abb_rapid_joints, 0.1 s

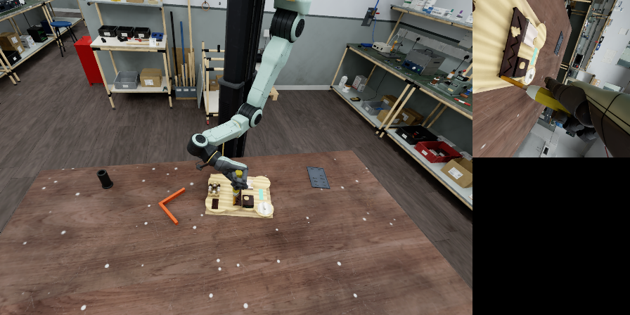R joints 103 22 76 70 -103 -166, 194 -559 930, 68 -62 -39, 64 76 -10, 0, tips 80 115 95, 28 41 85, 7 39 69, -16 37 60. Torso joints 686. Base. Camera 347 -1039 1592, -28 68 -68, 89 45 9
MoveAbsJ [102.5,22.0,76.5,69.5,-103.1,-166.1], vmax, fine, tool0;
g_MoveTo 0.0;
Set_thumb [79.7,114.6,94.9];
Set_index [28.2,40.8,85.2];
Set_middle [6.5,38.7,69.2];
Set_ring [-15.8,36.9,59.6];
Set_torso [685.7];
Set_base [0.0,0.0,0.0];

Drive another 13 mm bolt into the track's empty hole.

MoveAbsJ [102.6,22.1,76.0,69.5,-103.1,-166.3], vmax, fine, tool0;
Set_thumb [78.7,114.0,95.6];
Set_index [28.3,40.9,81.9];
Set_middle [6.4,42.4,68.5];
Set_ring [-15.9,41.8,58.5];
